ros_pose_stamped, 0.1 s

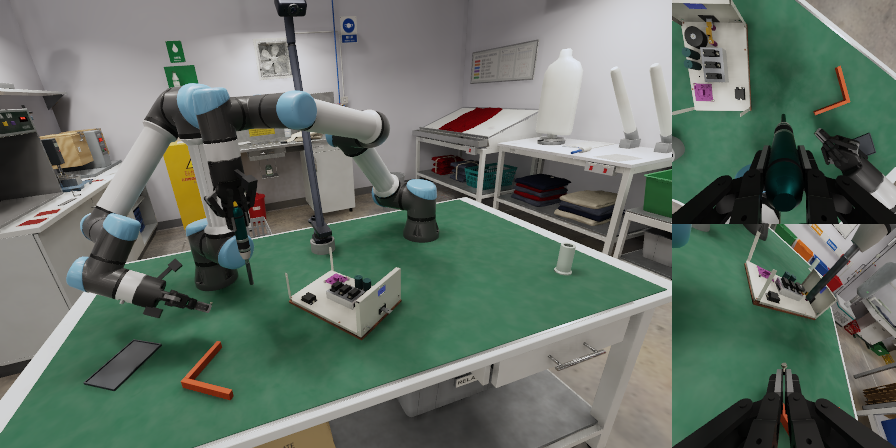R 391 -425 872, 15 85 -50, 81 18 55, 2. L 387 -289 1090, 3 1 -100, 54 -84 1, 30. Camera 1167 -251 1360, -89 24 -38, 29 95 -8
right_pose: {position: {x: 0.3913, y: -0.4254, z: 0.8723}, orientation: {x: -0.434, y: -0.749, z: -0.470, w: 0.173}}
right_gripper: {position: 0.0018}
left_pose: {position: {x: 0.3866, y: -0.2888, z: 1.0899}, orientation: {x: -0.959, y: -0.284, z: -0.014, w: 0.001}}
left_gripper: {position: 0.0297}

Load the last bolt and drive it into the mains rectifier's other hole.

right_pose: {position: {x: 0.3882, y: -0.4086, z: 0.8744}, orientation: {x: -0.476, y: -0.701, z: -0.483, w: 0.222}}
right_gripper: {position: 0.0000}
left_pose: {position: {x: 0.3864, y: -0.2890, z: 1.0900}, orientation: {x: -0.959, y: -0.284, z: -0.014, w: 0.001}}
left_gripper: {position: 0.0199}
